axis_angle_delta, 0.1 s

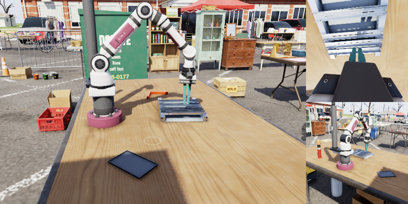R 412 -25 84, -2 -1 -100, 95 -32 -1, 6. Camera 49 -1078 455, 17 93 -32, 98 -18 0

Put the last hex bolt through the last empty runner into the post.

position: 3.4 4.4 -0.2; rotation: 0.18 -0.16 0.97 3.1; gripper: 0.0
